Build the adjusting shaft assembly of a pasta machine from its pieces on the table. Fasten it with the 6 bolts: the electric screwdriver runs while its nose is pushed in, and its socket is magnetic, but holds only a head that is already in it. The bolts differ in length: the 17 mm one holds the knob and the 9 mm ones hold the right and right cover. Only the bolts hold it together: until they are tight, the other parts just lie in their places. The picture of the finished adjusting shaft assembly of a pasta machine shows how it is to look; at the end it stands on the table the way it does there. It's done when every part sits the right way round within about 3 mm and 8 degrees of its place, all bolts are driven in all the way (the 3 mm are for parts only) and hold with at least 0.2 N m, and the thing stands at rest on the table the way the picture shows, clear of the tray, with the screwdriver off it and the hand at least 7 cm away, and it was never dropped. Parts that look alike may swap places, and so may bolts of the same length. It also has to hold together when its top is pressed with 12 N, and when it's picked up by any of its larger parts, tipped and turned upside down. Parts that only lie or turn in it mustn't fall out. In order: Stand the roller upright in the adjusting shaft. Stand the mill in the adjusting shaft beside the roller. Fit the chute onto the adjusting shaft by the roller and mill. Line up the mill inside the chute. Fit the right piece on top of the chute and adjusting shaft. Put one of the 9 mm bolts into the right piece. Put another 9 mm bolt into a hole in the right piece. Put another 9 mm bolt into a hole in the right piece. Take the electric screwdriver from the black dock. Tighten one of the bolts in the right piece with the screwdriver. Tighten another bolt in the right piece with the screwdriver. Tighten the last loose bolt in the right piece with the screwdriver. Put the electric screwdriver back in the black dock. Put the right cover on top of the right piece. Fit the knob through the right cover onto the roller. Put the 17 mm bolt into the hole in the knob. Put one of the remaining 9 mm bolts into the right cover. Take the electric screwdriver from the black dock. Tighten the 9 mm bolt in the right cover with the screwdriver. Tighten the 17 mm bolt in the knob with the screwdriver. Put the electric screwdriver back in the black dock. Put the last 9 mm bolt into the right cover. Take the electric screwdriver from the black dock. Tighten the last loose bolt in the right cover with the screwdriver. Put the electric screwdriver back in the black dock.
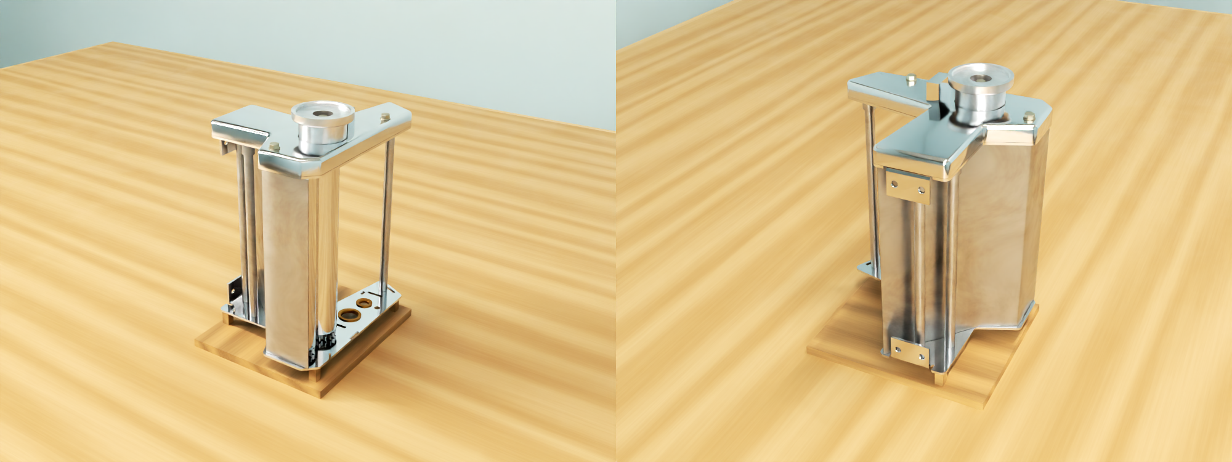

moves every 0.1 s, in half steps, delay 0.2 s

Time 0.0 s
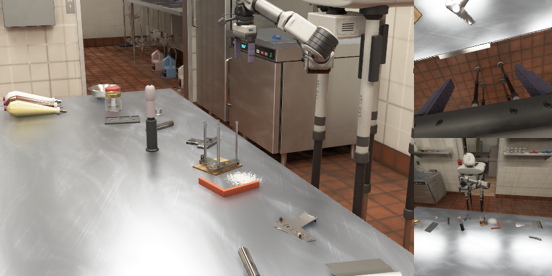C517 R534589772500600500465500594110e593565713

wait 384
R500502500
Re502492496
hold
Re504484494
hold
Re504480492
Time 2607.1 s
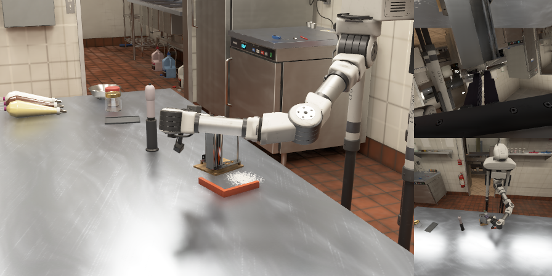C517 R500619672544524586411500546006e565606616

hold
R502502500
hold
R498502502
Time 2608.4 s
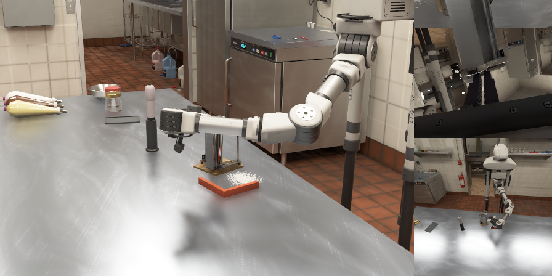C517 R500619672544524586411500546006e565607616

hold
hold
hold
hold
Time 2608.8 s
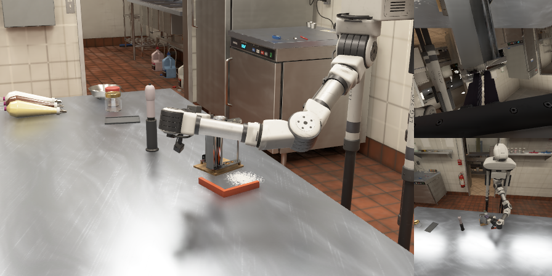C517 R500619672544524587411500545006e565613621

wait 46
R500502500
hold
R502502500
hold
hold
hold
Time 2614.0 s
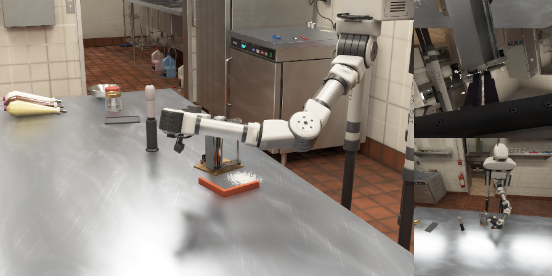C517 R500619672544524587411500545006e565613621

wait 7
Re500510508
hold
hold
hold
hold
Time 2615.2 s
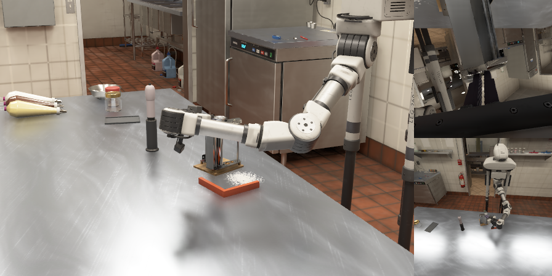C517 R500619672544524587411499545006e565615622

hold
hold
hold
hold
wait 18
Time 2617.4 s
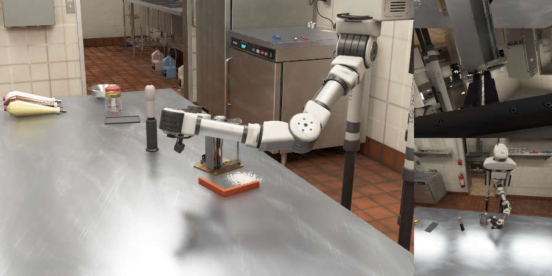C517 R500619672544524587411499545006e565615622

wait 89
R498502500
hold
R498502498
R500502498
hold
R500502500
hold
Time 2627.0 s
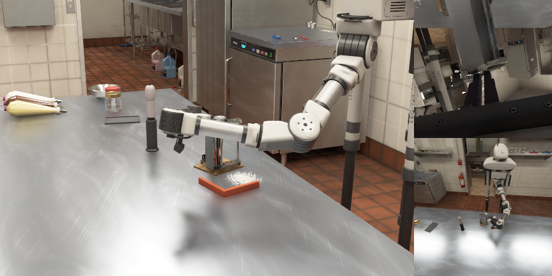C517 R500619672544524587411499545006e565615622

R500502502
hold
R498502500
hold
hold
hold
R500502500
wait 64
R500502500498500500515
R500502500498500500504
R500502500500500500500
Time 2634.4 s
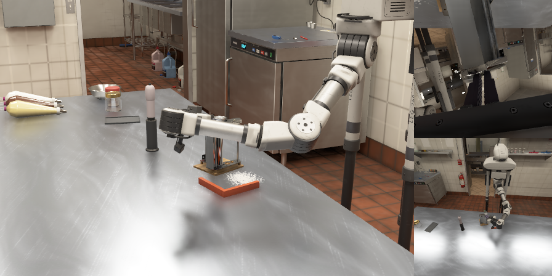C517 R500619672544524587411499545006e565615622

hold
hold
hold
hold
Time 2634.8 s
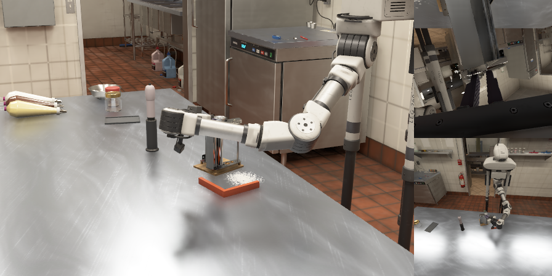C517 R501619672544524587411500545010e565615622

hold
hold
hold
hold
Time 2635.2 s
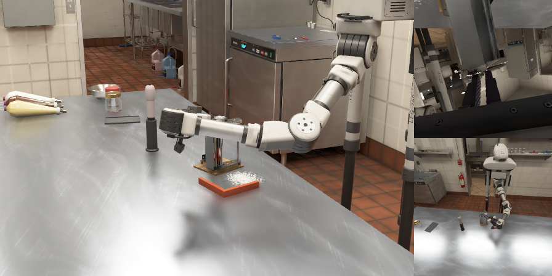C517 R501619672544524587411500545010e565615622

hold
hold
hold
hold
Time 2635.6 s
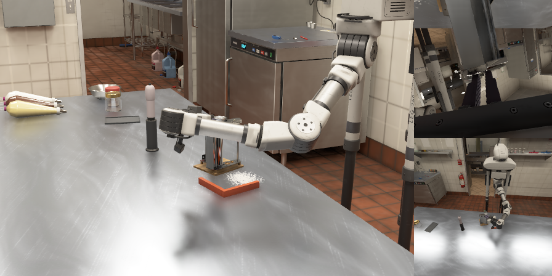C517 R501619672544524587411500545010e565615622

hold
hold
hold
hold
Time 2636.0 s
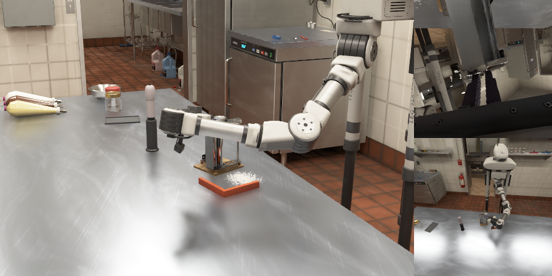C517 R501619672544524587411500545010e565615622

hold
hold
hold
hold
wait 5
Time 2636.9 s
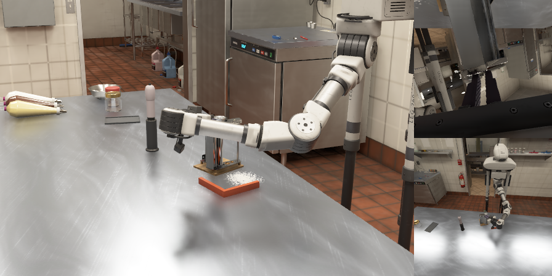C517 R501619672544524587411500545010e565615622

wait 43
R498500500
R496490496
R494474490498500502506e493474484
R488452494492502506500e487442468
R484434507486504510507e481410459
R483422517479506517500e475386459
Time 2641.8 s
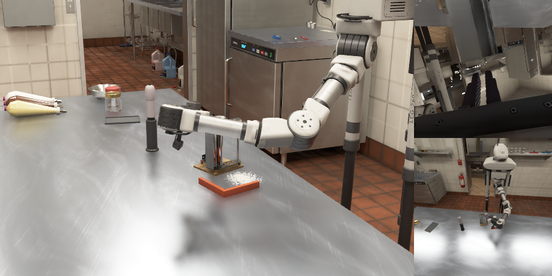C517 R499616670544526586411499546010e564612620

R481416523473506521506e471386471
R473422533469508525500
R463434545467510525506
R450454558465510527500
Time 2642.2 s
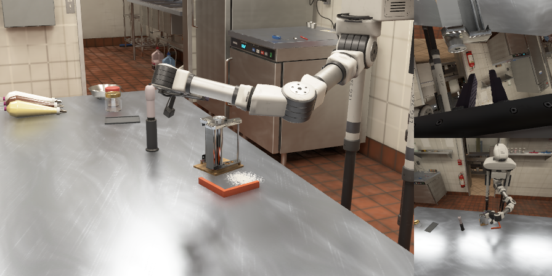C517 R495599674543546578414496550023e558590613

R442476566463510531506
R436494572461510531500
R434504576459510531506
R432508576459510533500
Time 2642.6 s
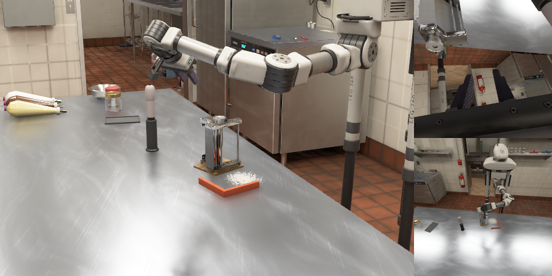C517 R484590687536573558419493559035e546572620

R432508576459512533506
R432506574461510531500
R432506574463510531505
R432506572465510529500
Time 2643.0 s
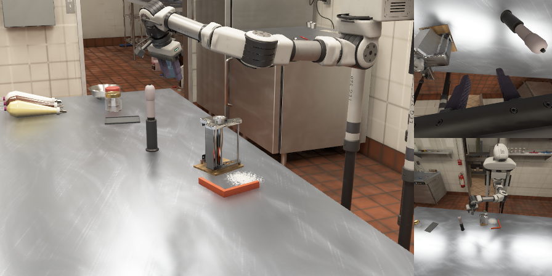C517 R470591704520593530426494567047e534559637

R434508572467508527503
R440512570471506523500
R448520564477506519500
R459526545482504515500
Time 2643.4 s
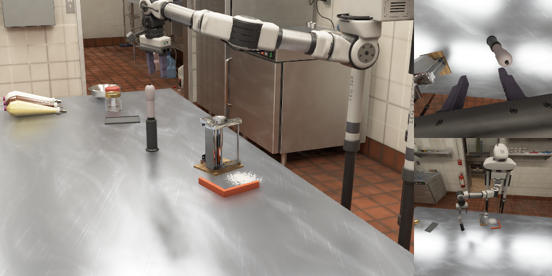C517 R456592719502600505432498573055e527550661

R473530527488502508500
R486524510494502504500
hold
R500504500
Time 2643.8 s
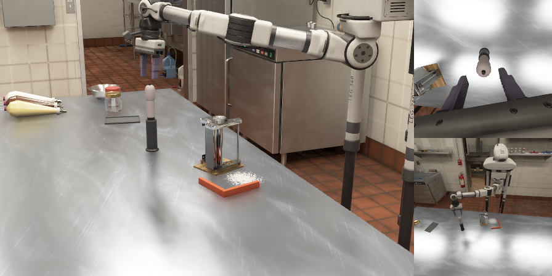C517 R448597728494600494434501575055e525550679

hold
R500502500
hold
hold
hold
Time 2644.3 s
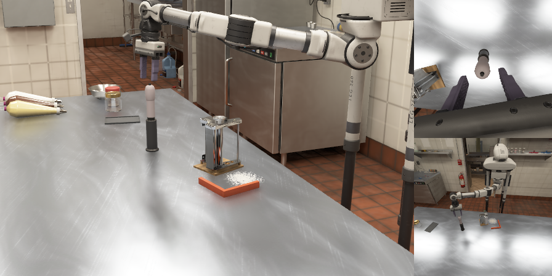C517 R448598728493600494435500576055e525551679

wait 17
R500502500
R502516500
R504532498
R504544498
R504552498
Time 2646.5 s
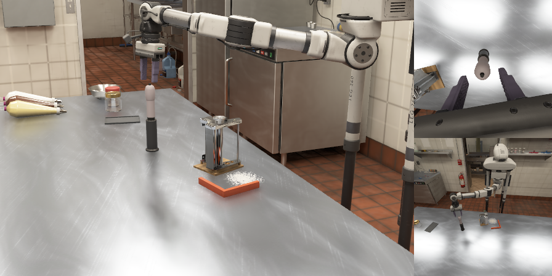C517 R449600728493600494435500576055e525551679

R502556500
R500554498
R500548498
R500538498
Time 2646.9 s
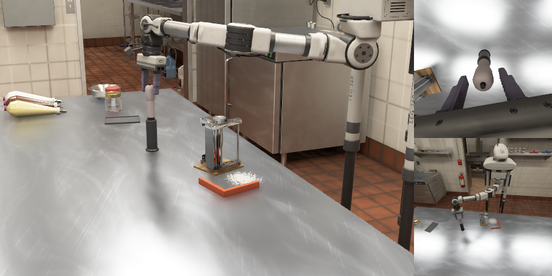C517 R449611728493600494435500576055e524556676

R500522500
R500508500
hold
R500500500500498500460
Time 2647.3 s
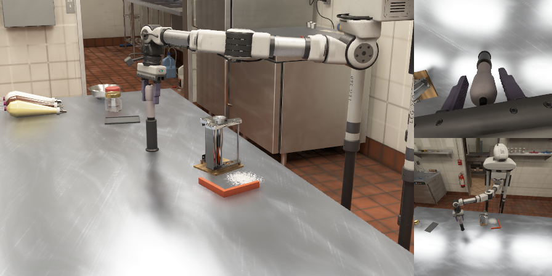C517 R449618728493600494435500576055e524560675

R500500500500498500460
R500500500500500500460
hold
hold
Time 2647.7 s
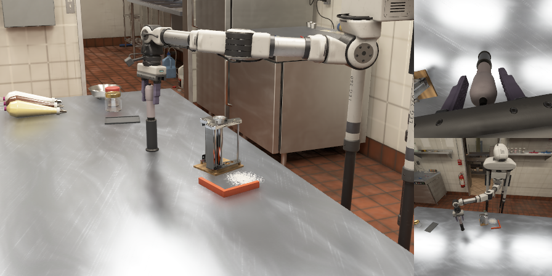C517 R449618728493600494434500575055e524560675

R500500500500500500460
R500500500500500500490
R500500500500500500490
R500500500500500500490
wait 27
R500498500
R500486500
R500468498
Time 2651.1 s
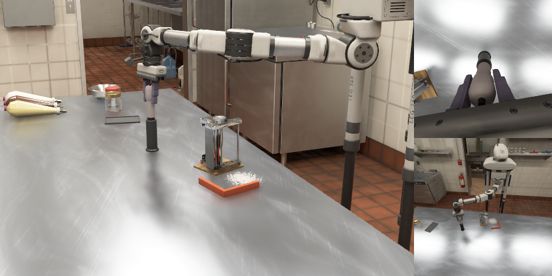C517 R449618728493600494434500575035e524560675

R502452498
R502442500
R502442500
R500442502
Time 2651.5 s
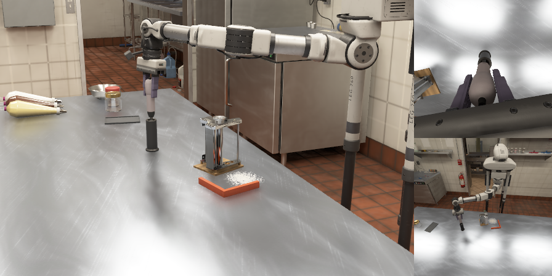C517 R449611727493600494434500575035e524557675

R498434500
R500422498
R510418490502492500500
R519422479504480502500
